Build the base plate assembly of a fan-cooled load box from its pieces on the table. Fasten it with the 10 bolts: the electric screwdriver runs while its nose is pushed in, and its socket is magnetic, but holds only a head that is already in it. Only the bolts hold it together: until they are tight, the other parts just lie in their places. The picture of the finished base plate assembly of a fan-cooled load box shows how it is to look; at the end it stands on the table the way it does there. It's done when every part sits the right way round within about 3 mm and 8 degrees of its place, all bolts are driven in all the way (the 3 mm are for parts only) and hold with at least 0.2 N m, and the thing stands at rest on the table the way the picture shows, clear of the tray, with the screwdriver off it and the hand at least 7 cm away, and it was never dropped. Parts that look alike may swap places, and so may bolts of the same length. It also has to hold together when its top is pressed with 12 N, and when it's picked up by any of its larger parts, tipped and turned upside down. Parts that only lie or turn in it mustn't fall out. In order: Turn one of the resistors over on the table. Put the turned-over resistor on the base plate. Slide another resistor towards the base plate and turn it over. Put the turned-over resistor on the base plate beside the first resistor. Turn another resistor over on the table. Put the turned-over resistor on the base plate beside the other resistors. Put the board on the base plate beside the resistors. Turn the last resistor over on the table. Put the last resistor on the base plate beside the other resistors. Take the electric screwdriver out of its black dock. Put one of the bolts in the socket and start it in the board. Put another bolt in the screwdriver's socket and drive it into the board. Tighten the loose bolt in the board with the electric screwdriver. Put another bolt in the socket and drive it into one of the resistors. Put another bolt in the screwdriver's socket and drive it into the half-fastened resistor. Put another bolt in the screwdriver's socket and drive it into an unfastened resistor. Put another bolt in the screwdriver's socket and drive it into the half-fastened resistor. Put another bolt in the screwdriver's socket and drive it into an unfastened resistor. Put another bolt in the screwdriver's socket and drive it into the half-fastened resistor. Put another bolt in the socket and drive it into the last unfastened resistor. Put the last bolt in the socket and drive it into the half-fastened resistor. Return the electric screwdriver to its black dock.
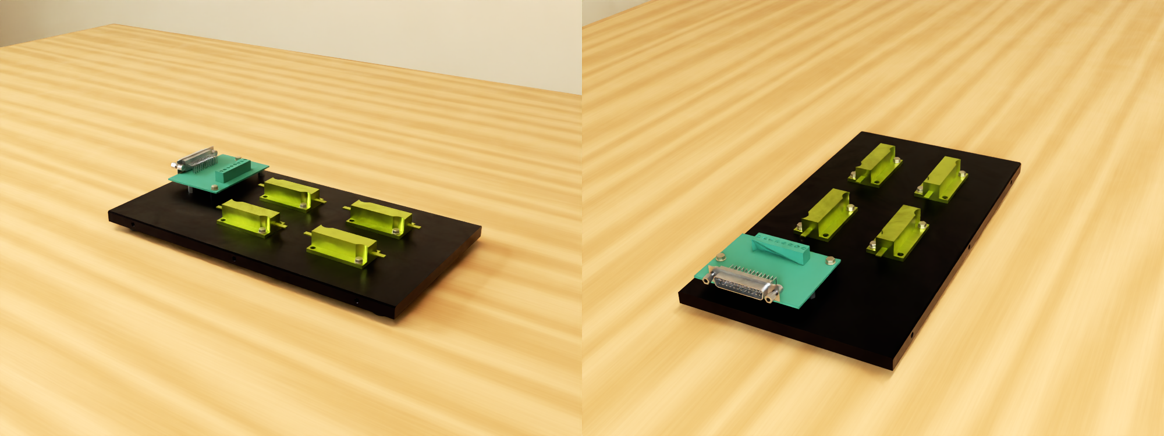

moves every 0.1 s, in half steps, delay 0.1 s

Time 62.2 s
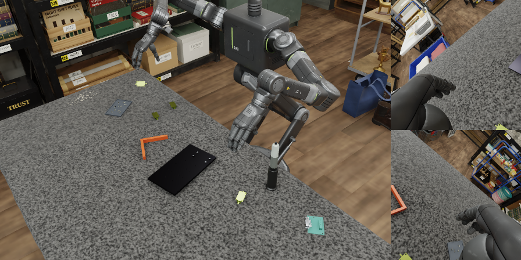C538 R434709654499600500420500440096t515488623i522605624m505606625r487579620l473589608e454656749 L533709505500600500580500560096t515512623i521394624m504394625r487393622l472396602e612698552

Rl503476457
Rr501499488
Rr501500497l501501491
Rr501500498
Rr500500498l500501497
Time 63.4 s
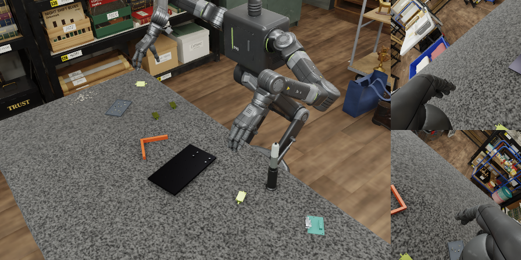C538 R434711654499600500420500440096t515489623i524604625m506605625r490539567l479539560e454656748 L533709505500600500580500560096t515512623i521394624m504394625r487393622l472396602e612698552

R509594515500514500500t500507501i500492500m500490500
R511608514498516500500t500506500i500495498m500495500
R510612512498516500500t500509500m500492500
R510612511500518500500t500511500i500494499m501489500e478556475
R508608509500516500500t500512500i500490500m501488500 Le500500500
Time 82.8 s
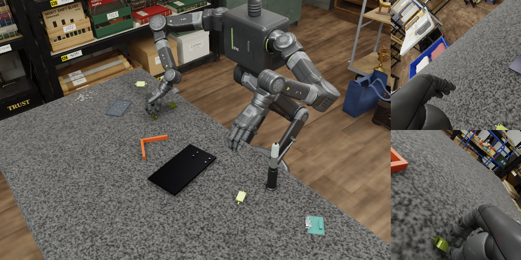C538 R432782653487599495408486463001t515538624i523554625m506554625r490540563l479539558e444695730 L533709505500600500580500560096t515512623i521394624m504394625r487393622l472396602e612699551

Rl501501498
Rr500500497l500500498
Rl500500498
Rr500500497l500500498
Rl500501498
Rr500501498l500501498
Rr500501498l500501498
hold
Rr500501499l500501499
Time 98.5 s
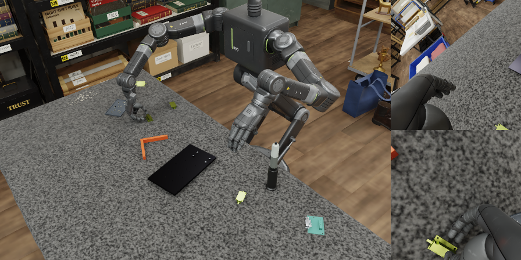C538 R420781648562574525431567472020t515529624i524564625m507564625r490539562l478539558e445696704 L533709505500600500580500560096t515512623i521394624m504394625r487393622l472396602e612699552

hold
Rr500501501l501500501
Rr500501501
Rr500501501
Rr500500501
Rr500500501
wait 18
R500492502
R500482502
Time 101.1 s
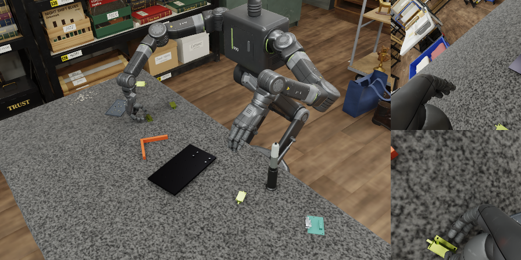C538 R420781648562574525431567472019t515530625i524564625m507564625r490540566l479539560e445696704 L533709505500600500580500560096t515512623i521394624m504394625r487393622l472396602e612699552

R500464502499500504500
R503444506497500509500
R506440509494502515500
R508460513490502526500
R511482516487500533500e496458560
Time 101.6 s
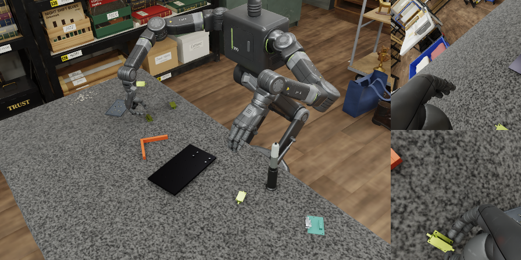C538 R420771648557578524427562471019t515530625i524564625m507564625r490540566l479539560e443688710 L533709505500600500580500560096t515512623i521394624m504394625r487393622l472396602e612699551

R511492518486498537500
R511494518486500537500t500498500i500501500m500502500
R513494516484500535500
R515498518484500535500t500497500i500503500m500503500
R515498518486500535500i500502500e506508546
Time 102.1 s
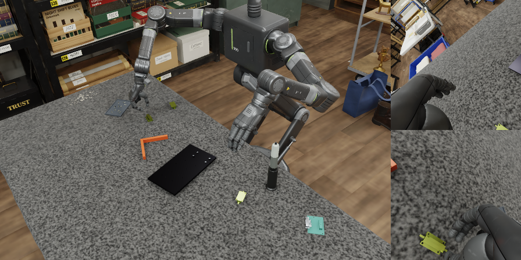C538 R421769652530594513412533465022t515528625i524565625m507565625r490540566l479539560e443680724 L533709505500600500580500560096t515512623i521394624m504394625r487393622l472396602e612699551

R513498516486500535500t501497500i500504500m500503500
R511502514487500533500
R508512513490500526500t500497500m500502500
R505516507492500515500
R503518504t500499500
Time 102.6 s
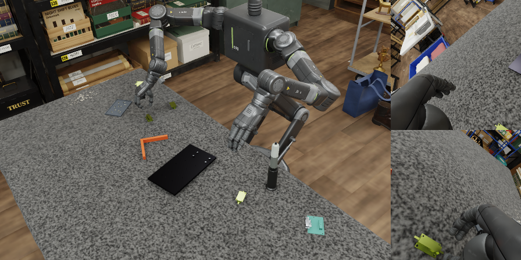C538 R424770655502600502407503463029t515525625i524569625m507569626r490540566l479539560e444684733 L533709505500600500580500560096t515512623i521394624m504394625r487393622l472396602e612698552

hold
R500502502
hold
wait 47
R500500500
R503506493500498500500
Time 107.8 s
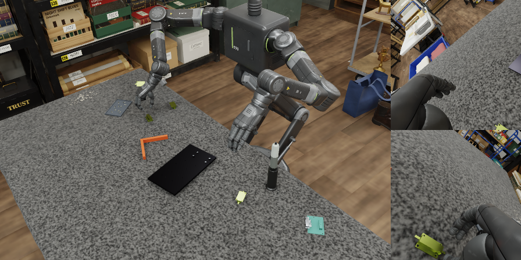C538 R424773655500600500407500463030t515524625i524569625m507569626r490540566l479539560e444686734 L533709505500600500580500560096t515512623i521394624m504394625r487393622l472396602e612698552

R506516485
R509528480500496502500
R509538480500496502500
R508538488
R504534497
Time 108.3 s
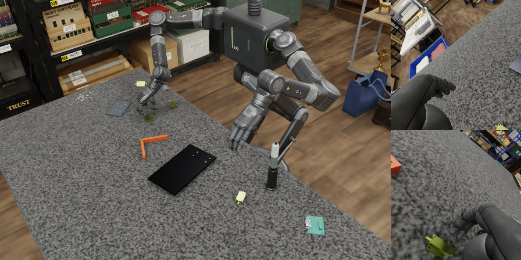C538 R425779651499600501408500461030t515524625i524569625m507569626r490540566l479539560e444689729 L533709505500600500580500560096t515512623i521394624m504394625r487393622l472396602e612698552

R500524502
R501514504
R501506504
hold
hold
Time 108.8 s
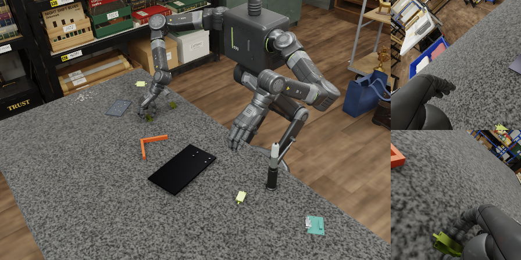C538 R425784650499600500408499461030t515524625i524569625m507569626r490540566l479539560e444693727 L533709505500600500580500560096t515512623i521394624m504394625r487393622l472396602e612698552

hold
Rt500506500i500496500m499494500
hold
Rt500506500i500496500m500494500
Rt500505500i500495500m500494500
Rt500505500m500494500
R502498502t500505500i500495500m500494500
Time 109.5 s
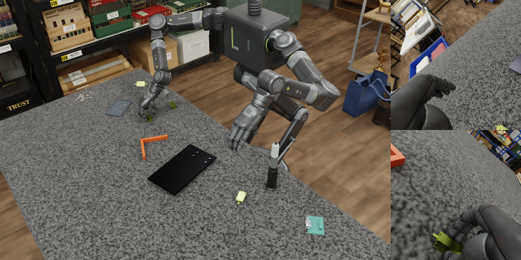C538 R425784650499600500408499461018t515530625i524565625m506563626r490540566l479539560e444693727 L533709505500600500580500560096t515512623i521394624m504394625r487393622l472396602e612698552

Rt500501500i500495500m500499499
Ri500495500
Rt500500499i500495500
Rt500506498i500498499m500495498
R500500502t501511497i499497498m500493498r500501498l500500498
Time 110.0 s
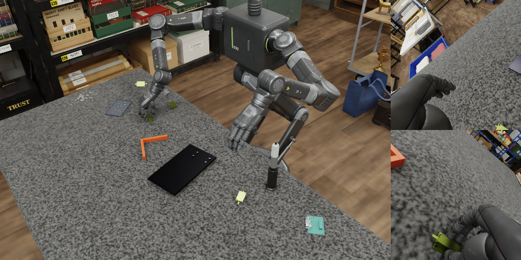C538 R425784650499600500408499461014t515531625i524559626m506562626r490540566l479539560e444693727 L533709505500600500580500560096t515512623i521394624m504394625r487393622l472396602e612698552

Rt501513497i499497498m500493498r500500497
Rt501513497m499492498l501500497
Ri499496499m499492497r500500497
Rr500500497l501500498
Rl500500498
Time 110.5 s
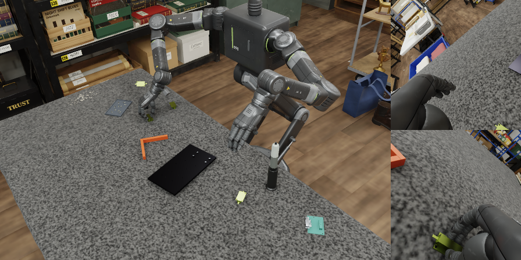C538 R426784650499600500408499460012t514533625i523558625m506562627r490540563l479539557e444693727 L533709505500600500580500560096t515512623i521394624m504394625r487393622l472396602e612698552

Rr500500497l500500498
Rl500500498
Rr500501497l500501498
Rl500501498
Rr500501498l500501498
hold
Rr500501499l500501499
Rl500501499
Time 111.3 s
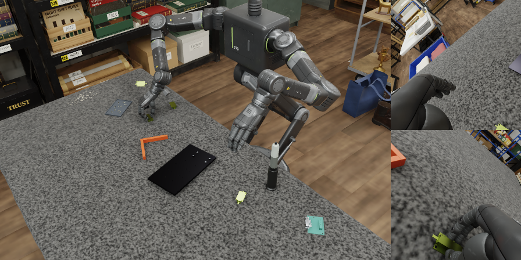C538 R426784650499600500408499460012t514533625i523558625m506562626r490541557l478541551e444693727 L533709505500600500580500560096t515512623i521394624m504394625r487393622l472396602e612698552

Rr499501499
Rr499501499
R498486502
R498456500r500501499e497470507
R498430498
R502420500
R505434503
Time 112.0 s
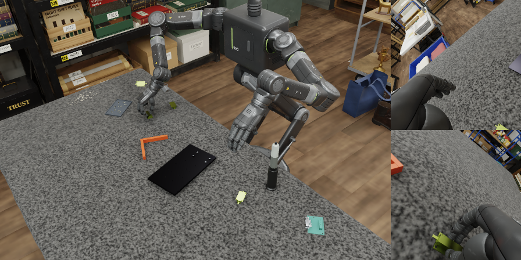C538 R425777650499600500408499461012t514533625i523558625m506562627r490543556l478542551e443688728 L533710505500600500580499560096t515512623i521394624m504394625r487393622l472396602e612699551

R503462504
hold
hold
hold
hold
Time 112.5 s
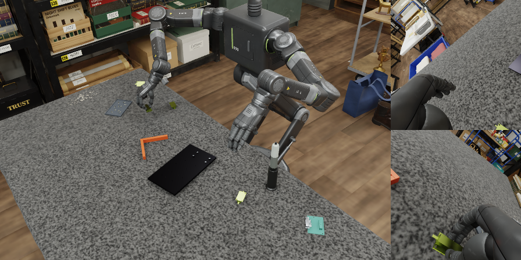C538 R426769650499600500408499461012t514533625i523558625m506562627r490543556l478542551e444684731 L533709505500600500580500560096t515512623i521394624m504394625r487393622l472396602e612699551

hold
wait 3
B500504500
B500512500
B500522500
B500531500
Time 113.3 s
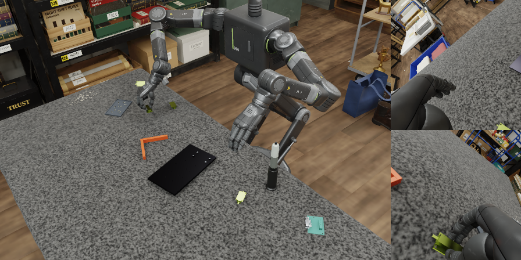C538 R427769648499600500408500461012t514533625i523558625m506562627r490543556l478542551e445685729 L534709504500600500580500560096t515512623i521394624m504394625r487393622l472396602e613699550

B500540501
B499547501
B499553501
B499557500
B500560500
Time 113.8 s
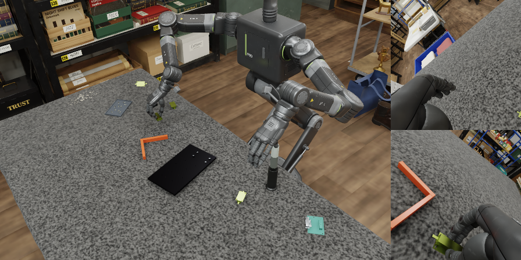C538 R442769628499600500408499460012t514533625i523558625m506562627r490543556l478542551e458685712 L550709484500600500580500560096t515512623i521394624m504394625r487393622l472396602e627699532

B500562501
B500562501
B499559501
B499556501
B499550501
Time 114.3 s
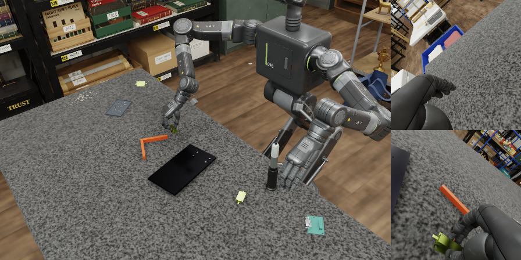C538 R462769602499600501408499460012t514533625i523558625m506562627r490543556l478542551e478685686 L570710457500600501580500560096t515512623i521394624m504394625r487393622l472396602e647699507

B500543500
B500535500
B500526500
B500517500
hold
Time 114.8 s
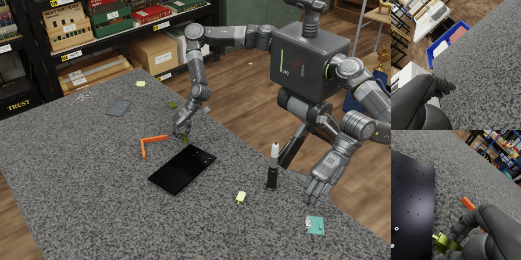C538 R474769586499600501408499460012t514533625i523558625m506562627r490543556l478542551e491685669 L583710442500600501580500560096t515512623i521394624m504394625r487393622l472396602e660699490

hold
hold
hold
hold
hold
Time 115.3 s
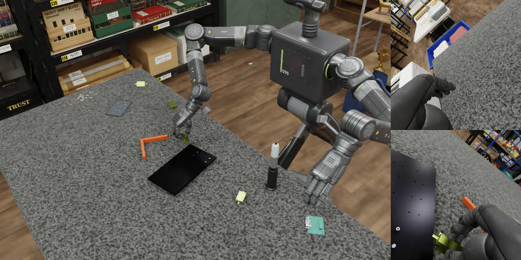C538 R474769586499600500408499460012t514533625i523558625m506562627r490543556l478542551e492685667 L582709442500600500580500560096t515512623i521394624m504394625r487393622l472396602e661699488

hold
R500498502
hold
hold
hold
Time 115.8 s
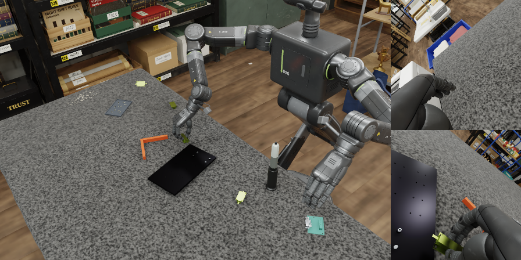C538 R474769586499600500408499460012t514533625i523558625m506562627r490543556l478542551e492685667 L583709442500600500580500560096t515512623i521394624m504394625r487393622l472396602e662699488

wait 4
Rt502513496
R500496500500504500500t502518494i499494498m500489495
R499496496500508500500t502519494
R500496488500518500500
R499494480500526500500m499488495
R497494472500534500500
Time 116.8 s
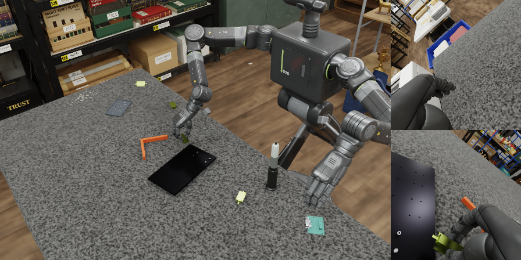C538 R474769585499600501406500466011t514533625i523558625m507562627r490543556l478542551e492685664 L583709442500600500580500560096t515512623i521394624m504394625r487393622l472396602e662699488

R497496468500538500500
R497496468500540500500
R495496468500540502500e503506435
R495498472500540502500
R495498470498540500500
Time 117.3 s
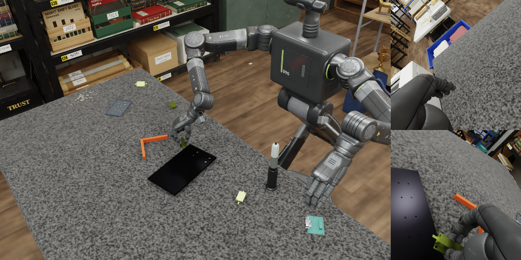C538 R473768576500600501400500498011t514534625i523558625m506562627r490543556l478542551e491687650 L583709442500600500580500560096t515512623i521394624m504394625r487393622l472396602e662699488

R495500470498540500500
R495496470500540500500e512510437
R495498470500540500500
R495498468500540500500
R497500470500540500500
